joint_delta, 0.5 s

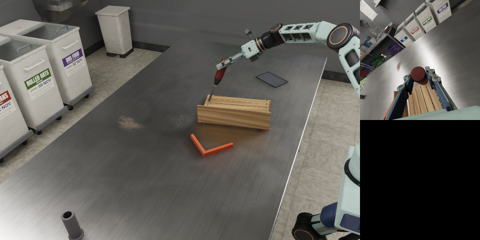R joints 67 68 38 50 27 51 -63, 666 -456 189, 80 27 -54, 5 -92 -38, 36. Torso joints 306. Base. Camera 194 787 859, 41 -69 -59, -88 -46 -6

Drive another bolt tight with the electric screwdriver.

R430433436507446476572464
